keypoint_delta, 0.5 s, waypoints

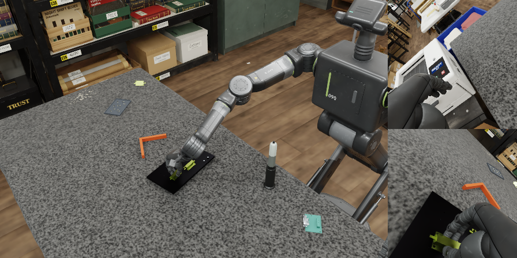R -138 1108 1130, -2 100 1, -74 -2 68, 9, tips 14 35 124, 24 58 125, 7 61 125, -10 43 56, -22 42 51. L 465 840 559, 0 100 1, 80 -1 60, 96, tips 15 12 123, 21 -106 124, 4 -106 125, -13 -107 122, -28 -104 102. Base. Camera 1155, -3 61 79, 100 5 0

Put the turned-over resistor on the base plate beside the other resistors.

R504513496489501507505500497t504517494i498488495m500496499r500500500l500500500 L500500500t500500500 B500500500
